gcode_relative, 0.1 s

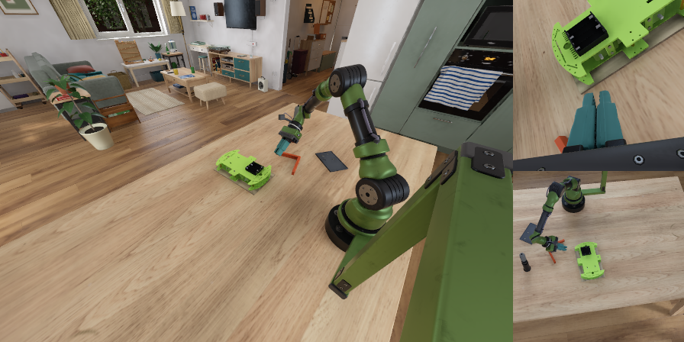R 404 -110 79, 6 74 -67, 94 -26 -22, 6. Camera 37 439 553, 50 -54 -67, -73 -68 0

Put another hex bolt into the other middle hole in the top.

G91 G1 X14.1 Y16.0 Z5.2 A4.6 B-2.7 C2.2 S0.5
